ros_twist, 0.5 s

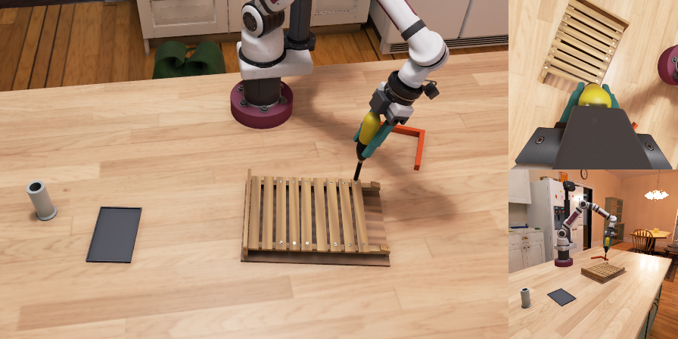R 352 165 185, -1 -35 -94, -99 -16 7, 34. Camera 1131 -171 995, -67 9 -74, 13 99 0

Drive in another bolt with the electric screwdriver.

twist: {linear: {x: -0.022, y: 0.015, z: 0.011}, angular: {x: 0.02, y: -0.12, z: -0.01}}
gripper: {position: 0.024}
